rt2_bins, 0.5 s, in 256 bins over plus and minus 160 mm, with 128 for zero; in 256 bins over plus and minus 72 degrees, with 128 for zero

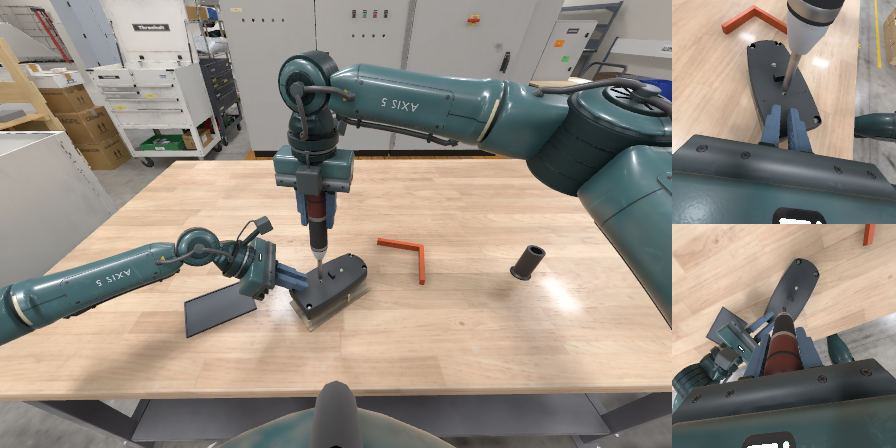R 454 32 1011, 2 1 -100, -17 -99 -1, 34. L 443 75 851, 13 -76 -63, -99 -17 0, 12. Base. Head 0 39. Camera 114 0 1273, 78 0 -63, 0 -100 0

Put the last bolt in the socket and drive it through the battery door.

0 128 129 127 127 129 128 255 128 128 128 128 128 128 228 128 128 128 128 128
